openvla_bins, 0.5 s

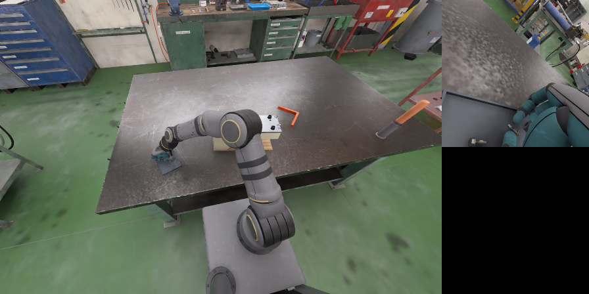R -288 67 733, 0 59 81, -100 -5 3, 5, tips 14 26 91, 15 52 91, 6 36 62. Base. Camera 1391, 0 -59 -81

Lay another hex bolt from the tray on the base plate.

128 128 129 128 128 128 1 128 133 128 128 121 128 128 128 128 128 128 128
